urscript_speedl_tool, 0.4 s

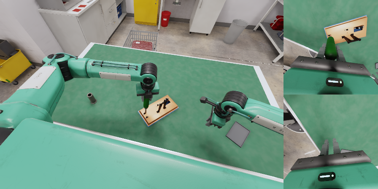R 359 601 238, 0 100 0, 44 0 90, 15. L 27 560 362, -1 100 4, 99 1 11, 33. Base. Camera 775, 0 82 57, 100 0 0

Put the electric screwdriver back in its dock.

speedl(in_tool([0.000, 0.000, 0.000, 0.00, 0.00, 0.00]), a=5) # right
rq_move(220) # right
speedl(in_tool([0.005, -0.009, -0.084, 0.00, 0.00, 0.00]), a=5) # left
rq_move(201) # left
set_base([0.000, 0.000, 0.000])
